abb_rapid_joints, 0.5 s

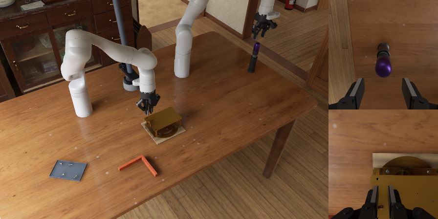R joints -3 45 -69 112 49 60 93, 355 -81 126, -1 0 -100, -1 100 0, 14. L joints -63 22 -1 89 1 70 62, 269 730 257, 0 0 -100, 0 -100 0, 55. Camera 1343 -610 1194, -61 39 -69, 53 85 0
T_ROB_R: MoveAbsJ [-3.5,45.2,-69.0,111.6,49.3,60.3,92.6], vmax, fine, tool0;
T_ROB_R: g_MoveTo 14.2;
T_ROB_L: MoveAbsJ [-63.2,22.1,-1.1,88.5,0.6,69.6,62.0], vmax, fine, tool0;
T_ROB_L: g_MoveTo 55.4;

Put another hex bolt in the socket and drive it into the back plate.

T_ROB_R: MoveAbsJ [-15.0,40.0,-69.6,113.3,44.1,59.3,88.6], vmax, fine, tool0;
T_ROB_R: g_MoveTo 17.2;
T_ROB_L: MoveAbsJ [-63.0,24.7,-1.0,94.0,0.6,61.5,61.9], vmax, fine, tool0;
T_ROB_L: g_MoveTo 48.2;
